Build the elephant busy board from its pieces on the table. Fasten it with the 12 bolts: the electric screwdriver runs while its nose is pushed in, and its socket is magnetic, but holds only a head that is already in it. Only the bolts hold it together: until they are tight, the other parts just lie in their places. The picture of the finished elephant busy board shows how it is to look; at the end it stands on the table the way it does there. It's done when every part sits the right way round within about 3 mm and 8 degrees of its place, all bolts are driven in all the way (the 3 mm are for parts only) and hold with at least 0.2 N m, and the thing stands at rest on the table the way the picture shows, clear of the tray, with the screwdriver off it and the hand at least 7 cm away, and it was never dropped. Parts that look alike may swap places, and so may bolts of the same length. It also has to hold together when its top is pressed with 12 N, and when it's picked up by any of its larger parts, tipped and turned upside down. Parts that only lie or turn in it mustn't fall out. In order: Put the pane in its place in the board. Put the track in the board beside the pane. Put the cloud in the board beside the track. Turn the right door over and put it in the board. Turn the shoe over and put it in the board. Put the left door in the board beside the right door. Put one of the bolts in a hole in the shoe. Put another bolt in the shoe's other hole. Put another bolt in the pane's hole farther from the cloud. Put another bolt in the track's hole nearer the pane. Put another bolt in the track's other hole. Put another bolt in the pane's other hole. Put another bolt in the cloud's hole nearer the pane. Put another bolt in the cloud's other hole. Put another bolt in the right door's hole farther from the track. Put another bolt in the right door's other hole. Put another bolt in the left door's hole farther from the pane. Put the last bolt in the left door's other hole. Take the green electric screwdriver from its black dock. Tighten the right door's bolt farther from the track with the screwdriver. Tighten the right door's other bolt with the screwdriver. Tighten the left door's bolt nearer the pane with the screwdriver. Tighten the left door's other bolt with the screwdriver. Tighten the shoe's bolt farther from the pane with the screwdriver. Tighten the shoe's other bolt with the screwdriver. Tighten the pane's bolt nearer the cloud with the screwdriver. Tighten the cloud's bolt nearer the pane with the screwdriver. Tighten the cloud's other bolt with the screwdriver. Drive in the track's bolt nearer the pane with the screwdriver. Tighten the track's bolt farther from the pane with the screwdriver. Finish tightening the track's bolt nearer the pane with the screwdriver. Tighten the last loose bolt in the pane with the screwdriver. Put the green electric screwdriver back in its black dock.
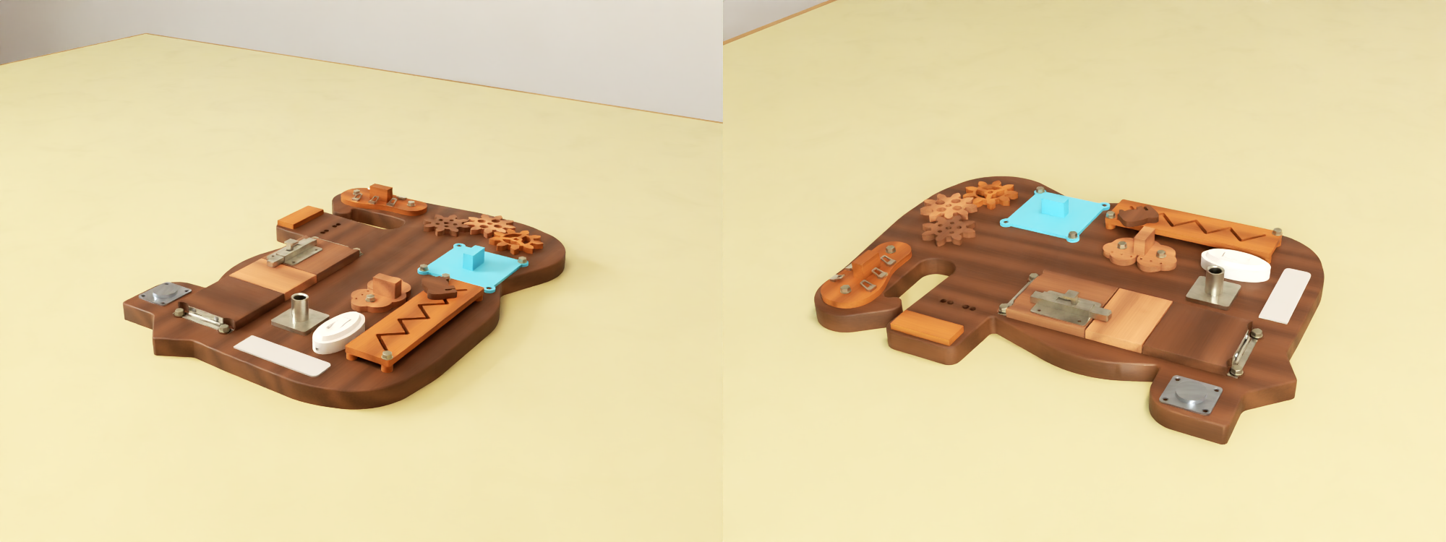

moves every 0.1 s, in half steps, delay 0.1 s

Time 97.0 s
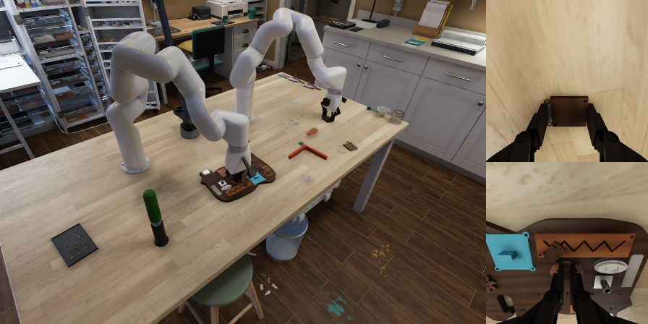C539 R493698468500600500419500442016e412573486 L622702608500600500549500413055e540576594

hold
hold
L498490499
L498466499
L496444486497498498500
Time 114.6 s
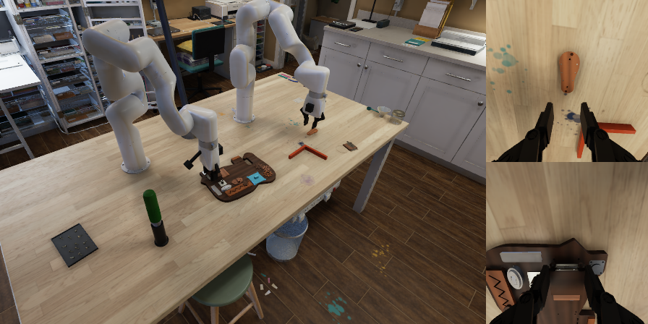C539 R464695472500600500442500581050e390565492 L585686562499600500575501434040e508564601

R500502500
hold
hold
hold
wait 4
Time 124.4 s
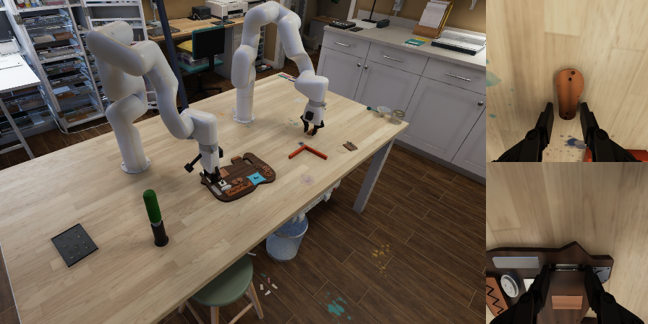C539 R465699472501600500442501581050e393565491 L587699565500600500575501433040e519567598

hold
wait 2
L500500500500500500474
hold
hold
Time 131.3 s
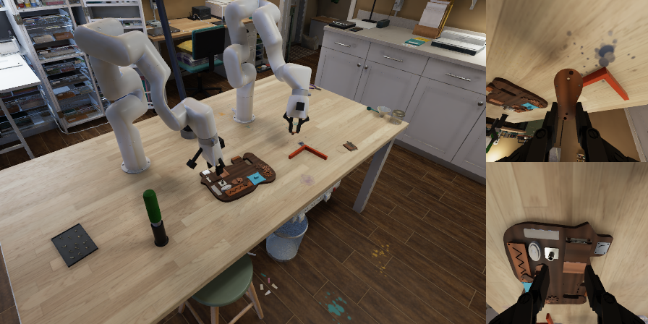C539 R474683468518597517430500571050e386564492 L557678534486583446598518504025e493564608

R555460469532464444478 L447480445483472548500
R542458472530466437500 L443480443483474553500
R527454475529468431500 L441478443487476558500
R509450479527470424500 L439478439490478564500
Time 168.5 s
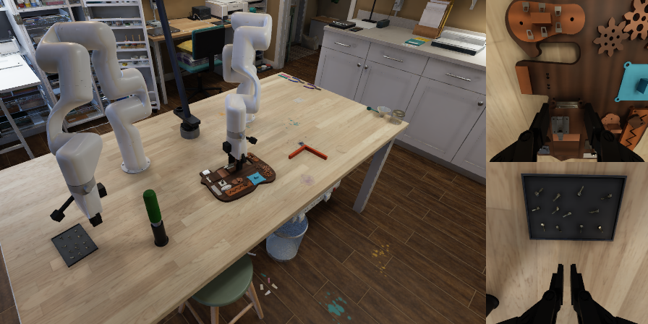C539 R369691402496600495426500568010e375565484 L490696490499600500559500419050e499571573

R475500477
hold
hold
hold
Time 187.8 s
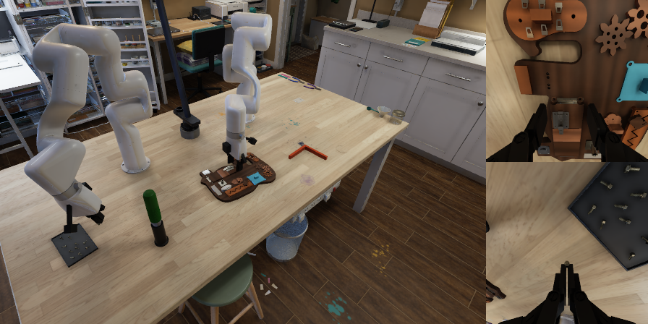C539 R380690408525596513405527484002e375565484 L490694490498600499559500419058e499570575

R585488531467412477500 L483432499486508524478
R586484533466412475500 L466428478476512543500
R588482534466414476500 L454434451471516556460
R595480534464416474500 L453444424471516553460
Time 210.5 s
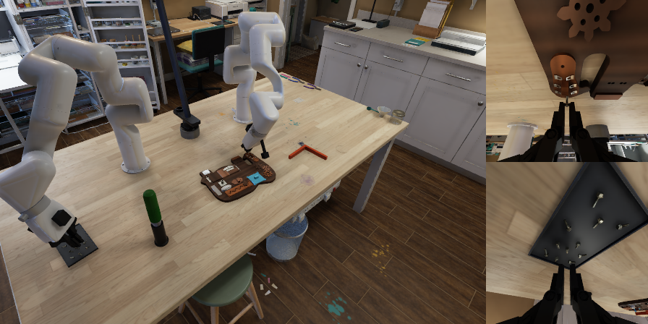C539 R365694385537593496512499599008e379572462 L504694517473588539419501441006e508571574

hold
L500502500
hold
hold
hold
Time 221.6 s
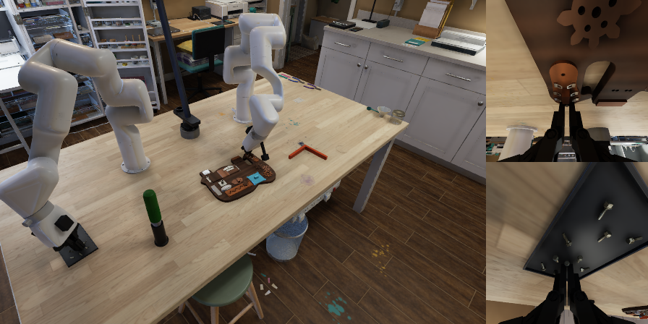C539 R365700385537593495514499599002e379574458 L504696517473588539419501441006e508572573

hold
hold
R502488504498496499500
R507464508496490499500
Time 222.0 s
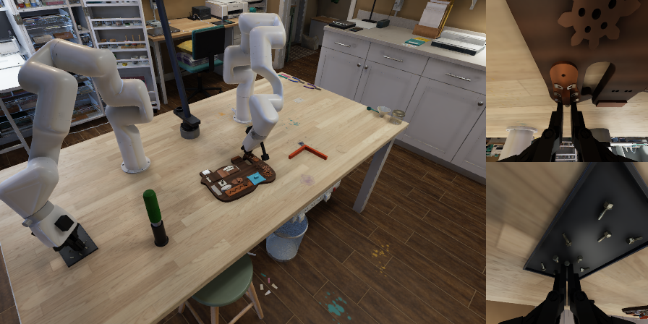C539 R365700386537593496513499599002e379573458 L504696517473588538419501441011e508572573

R516450515486470502500
R532458530476442501500
R544476550467422500500 L500498500
R548480556462412500500 L500490500
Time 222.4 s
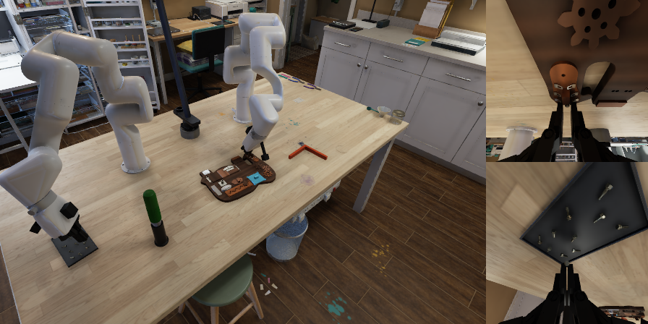C539 R371691393539592494470519594002e377568470 L504696517473588538419501441011e508572573

R545486559462412500500 L498478499
R550494560462410500500 L498464496500498500500
R547496557460412499500 L489460479497488500500
R551496555457410499500 L475462447492470497500
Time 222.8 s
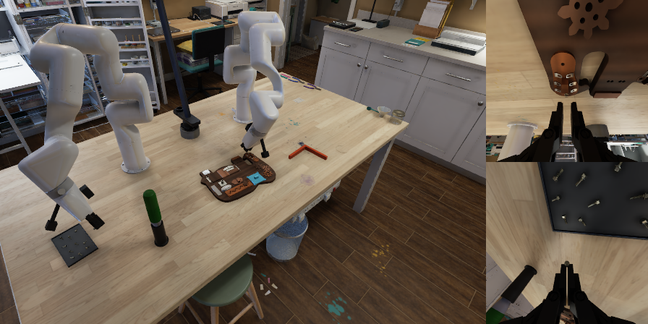C539 R380690403543590495427538557002e375565483 L504690516472589537421500439011e507570577

R547492550457412499500 L460466422491456495500
R551492545458410498500 L453468412490448497500
R554490535458412498500 L455472411490446500500
R559490529457412496500 L456472407492444504500
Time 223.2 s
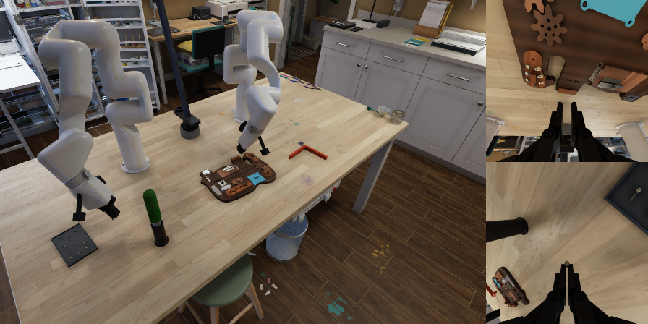C539 R392688413547588496413546482002e373564493 L494683496463591517450496413011e506570576

R559486522457414494500 L455472408493446509500
R566486519455412492500 L456470404493444512500
R573486524456412491500 L456468404495444516500
R579484529457412489500 L454468407498446519500
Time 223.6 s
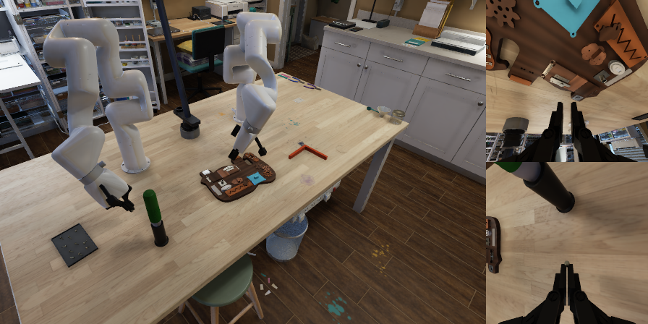C539 R406685418553585500446534423002e372564496 L485677477452588498488491401011e505572572

R585482534457414486500 L454466410500446523500
R592482542458418485500 L454466413500448526500
R596482550462420483500 L454468410502450530500
R590480554469428481500 L451472413504454531500
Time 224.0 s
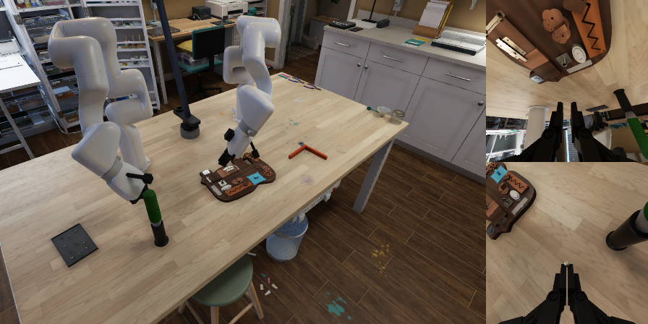C539 R425681427559580510502512401002e370564499 L475670459440578481524494403011e505575567

R587480558478440480500 L456484427505462527500
R586478563485450480500 L462500442502472520500
R588480560492460484500 L465512460500484513500
R593482540498472486500 L472522478499492504500
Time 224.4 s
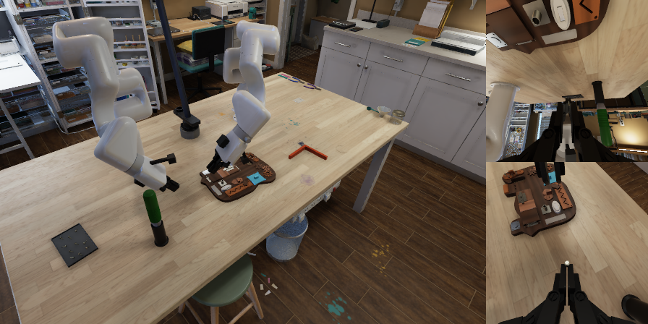C539 R443677439563574524535500406002e369564498 L467670448435571472541501409011e505580560

R589492527503482490500 L483516486499496502500
R570504517505490494500 L489512494
R551514513 L498506496
R535520510 L498506499
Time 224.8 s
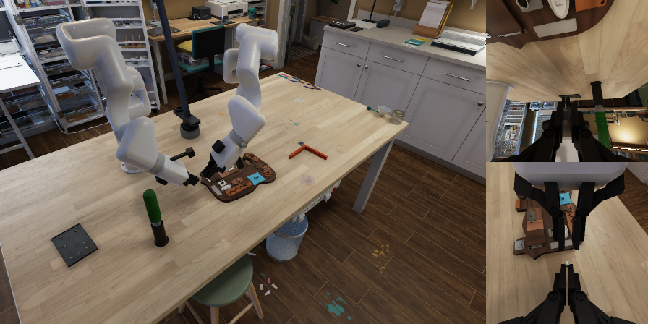C539 R456677443564571530542500409002e377564492 L465672447435571471542501409011e505581558

R521520506500500500500
R510512503
R506506502 L501500498
R503504502
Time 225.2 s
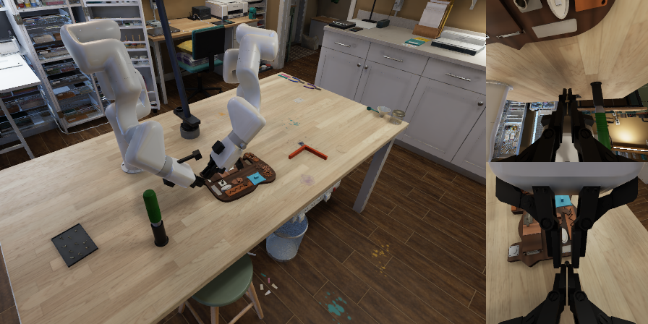C539 R459680444564571530542500409002e380564489 L465672447435571471542501409011e505582558

R502504501
hold
R501500498
hold
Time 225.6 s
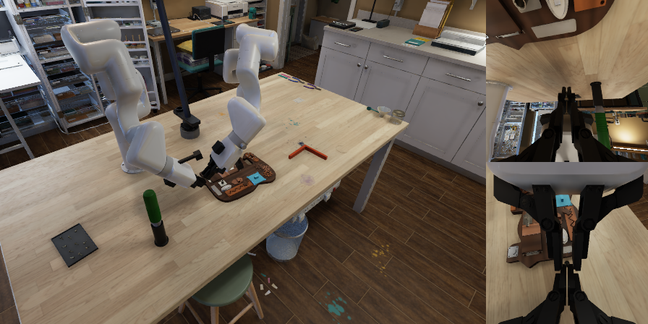C539 R460681444564571530542500409002e381564489 L465673446435571471542501409011e505582558

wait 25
L497502500
L492508497
L490510497
L491508495
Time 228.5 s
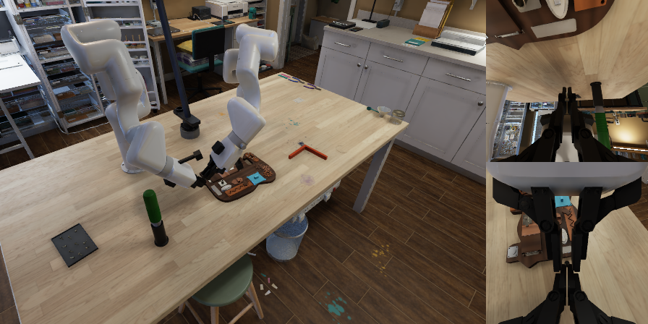C539 R459681444564571530542500409002e381564489 L464674446435571471542501409011e504582557

L497504495
L497506498
L497504500
hold
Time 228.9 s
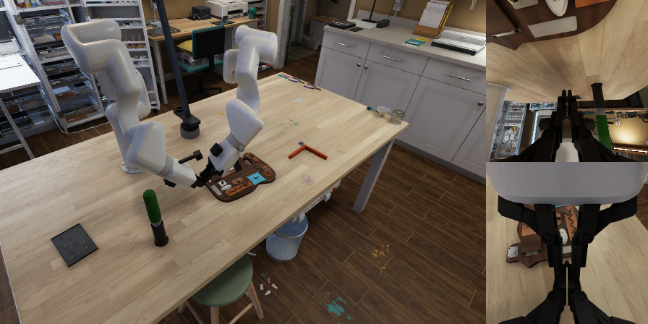C539 R460681444564571530542500409002e381564489 L463675445435571471542501409011e504583556

L497500500
L498500499
hold
hold
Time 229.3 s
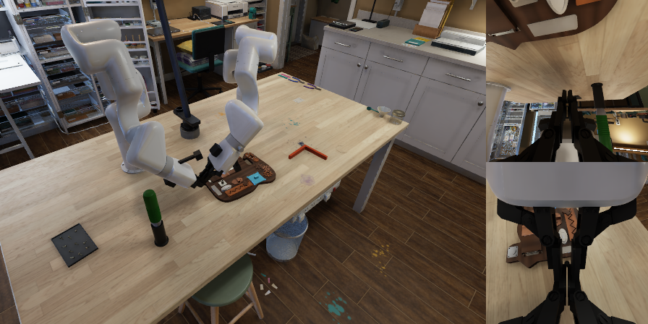C539 R460681444564571530542500409002e381564489 L463675445435571471542501409011e504583556

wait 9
L500500500500500500489
hold
hold
hold
hold
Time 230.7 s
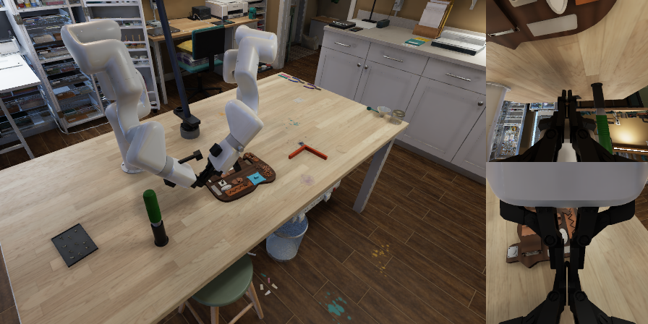C539 R459681444564571530542500409002e381564489 L463675445435571471542501409007e504583556

hold
hold
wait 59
R500500500500500500514
R500500500500500500503
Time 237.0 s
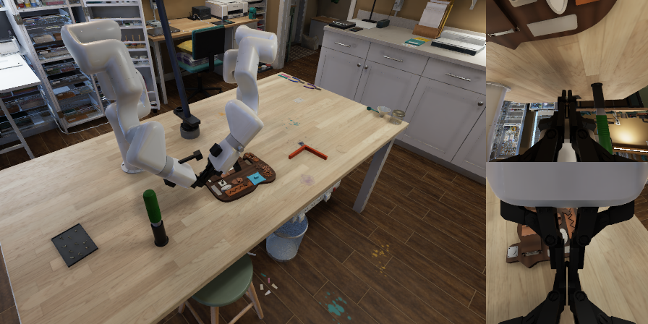C539 R460681444564571530542500409002e381564489 L463675445435571471542501409006e504583556

hold
hold
hold
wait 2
R487492494
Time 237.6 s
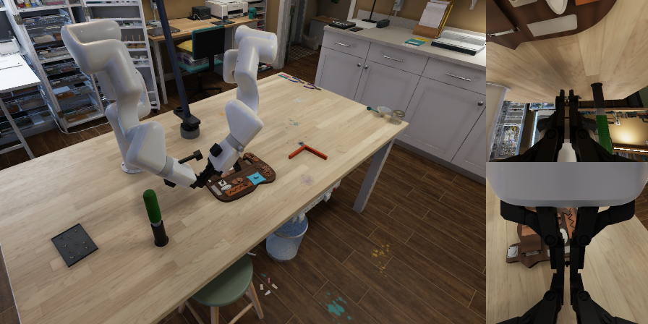C539 R460681444564571530542500409008e381564489 L463675445435571471542501409006e504583556

R467482487499500502500
R445478477491502508500 L511492509501502498500
R430486475485502519500 L529480521501506496500
R412500469476506530500 L549484541498520486500
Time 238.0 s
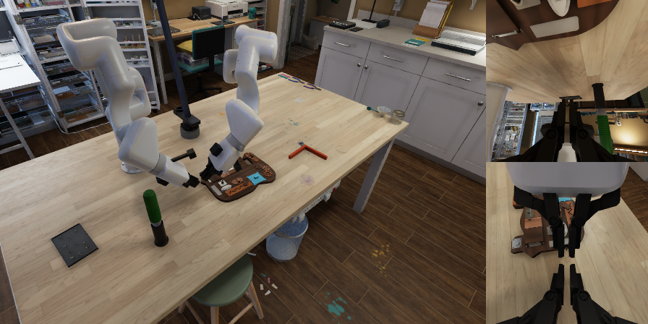C539 R449677440560576525541498409008e373564495 L465673447436571472540500409006e505581558

R405510465471506540500 L556506565496536476500
R401518457470506545500 L558522582496546469500
R405518446471506543500 L567522583498550468500
R407520444478506541500 L568524582500554472500
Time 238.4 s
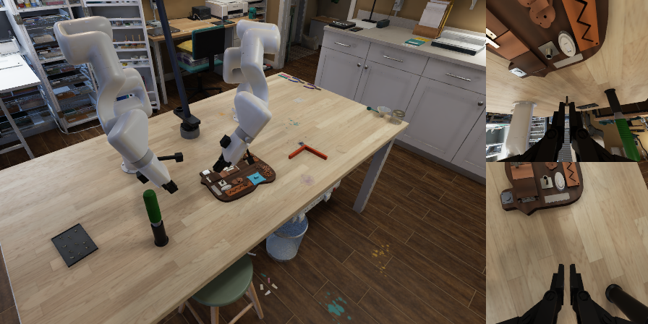C539 R430680431537593506539491408008e368565504 L477675462445582486512492401006e506576565

R408516442483506538500 L570530586504556475500
R406514448488504531500 L568528585505556481500
R402516453490504525500 L565522582507558485500
R400518459494504521500 L567522583509558489500
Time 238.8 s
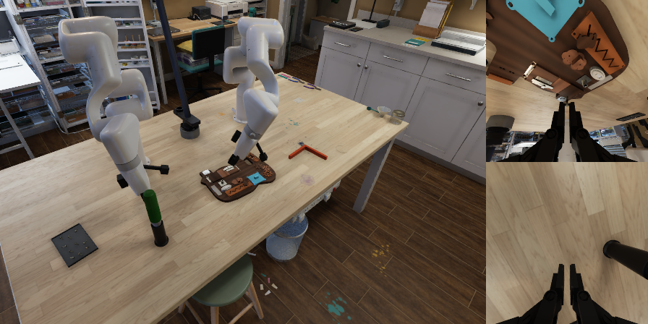C539 R408684419514599495537490408008e371564504 L493681481457590511467495406006e507575568

R399518466496504518500 L567520583509560495500
R400516472496504515500 L565520582512558502500
R396518476494504513500 L567522583513558506500
R395520478494504513500 L562526577514552508500
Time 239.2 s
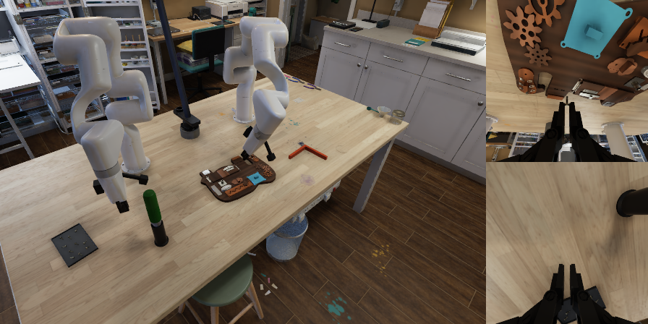C539 R387687414505600492536491407008e373564501 L506685498465588533432500427006e510575568

R395520478493504515500 L552530567514546511500
R397518469495504519500 L538532545510532510500
R400516459495504522500 L521534525506518505500
R412514443497504523500 L507524508502506501500
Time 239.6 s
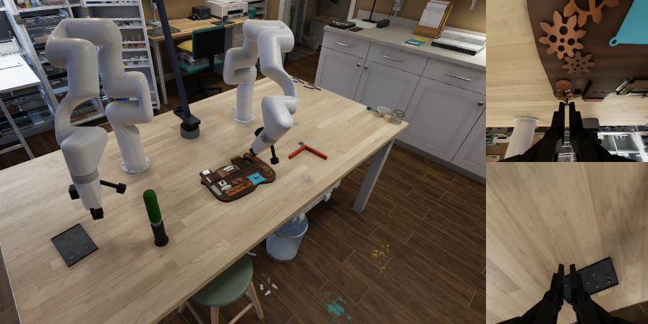C539 R369691408494599489535492407008e375564493 L513691506467584543420500440006e514577565

R419516428500504523500 L500516503
R430512421501502521500
R434512422501502521500 L502506501
R447508432501502518500 L500504500
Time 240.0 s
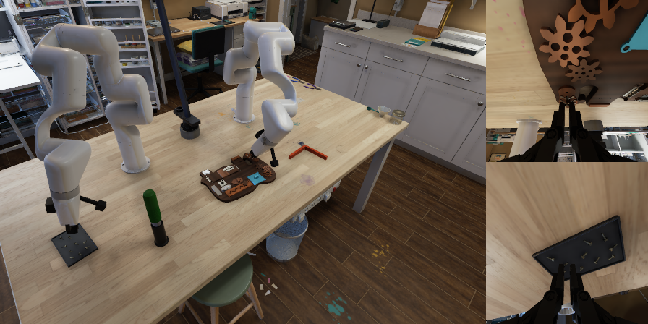C539 R353693393479597490533497406008e376566476 L513693506468584544419500441006e514578564

R464508449502502514500
R479502468 L499500502500502500500
R493500487
R497498498499500502500
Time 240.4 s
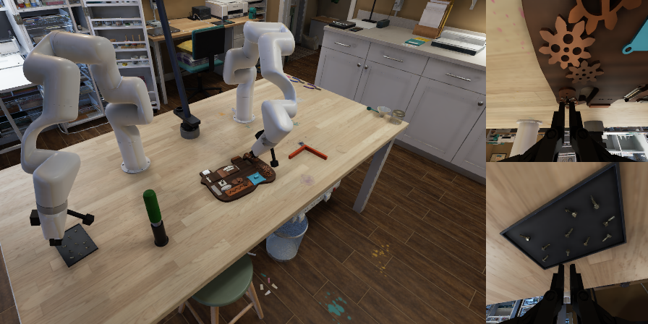C539 R348694386473596491532500405008e376569468 L513693507468584544419500442006e514578564

hold
R502502501
hold
hold
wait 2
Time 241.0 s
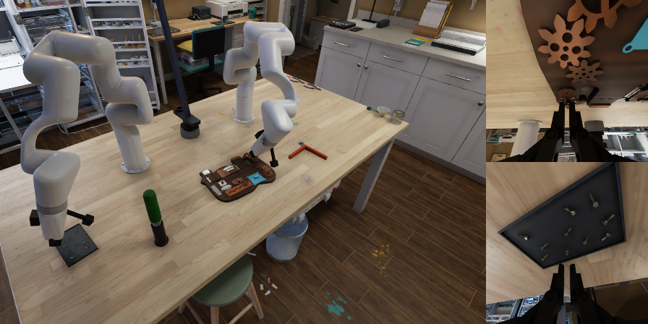C539 R348695386472596491533500405008e376569468 L513693507468584544419500442006e514578564

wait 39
L501502498
L501508498
L501512498
hold
hold
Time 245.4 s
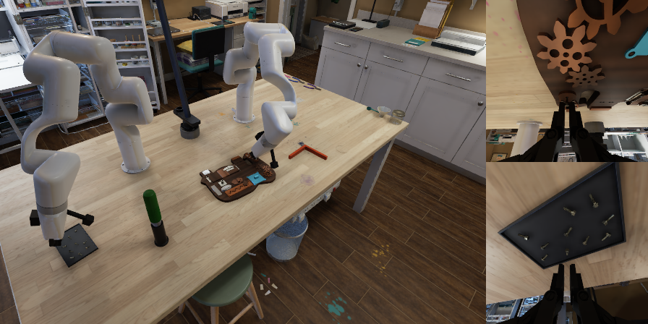C539 R348695386472596491533500405008e376569468 L513695507468584544419500442006e514579563

hold
L500500500
hold
hold
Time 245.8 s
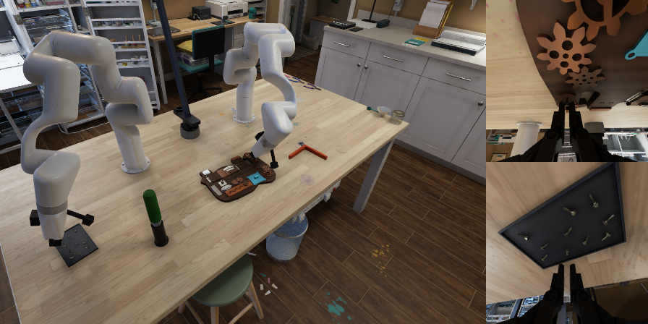C539 R348695386472596491533500405008e376569468 L513695506468584544419500442006e514579563

hold
hold
hold
hold
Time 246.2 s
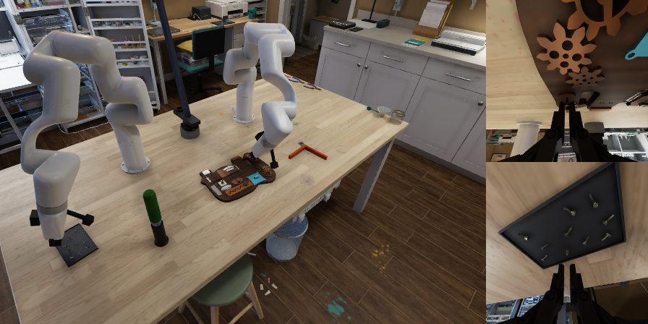C539 R348695386472596491533500405008e376569468 L513695506468584544419500442006e514579563

L500502500
L500508500
L500510500
hold
hold
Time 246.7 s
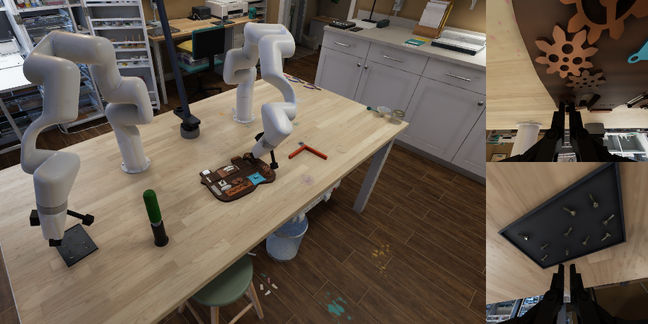C539 R348695386472596491533500405008e376569468 L513696507468584544419500442006e514579562

hold
hold
hold
hold
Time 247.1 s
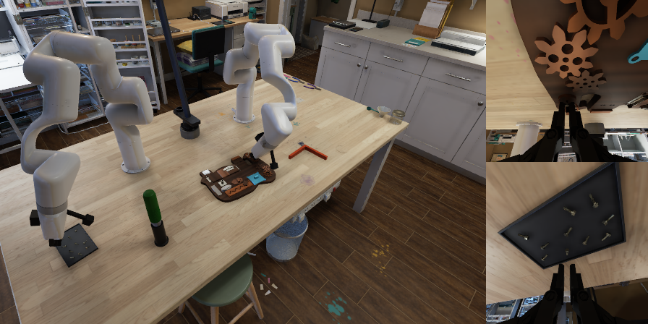C539 R348695386472596491533500405008e376569468 L513696507468584544419500442006e514579563

hold
hold
hold
hold
hold
